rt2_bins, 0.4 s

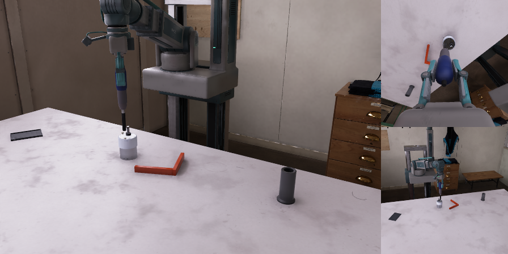R 579 165 271, 2 2 -100, -73 -68 -2, 34. Base. Camera 1387 972 515, -78 -53 -34, -56 83 0

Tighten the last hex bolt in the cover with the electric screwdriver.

0 118 110 120 128 129 148 255 128 128 128
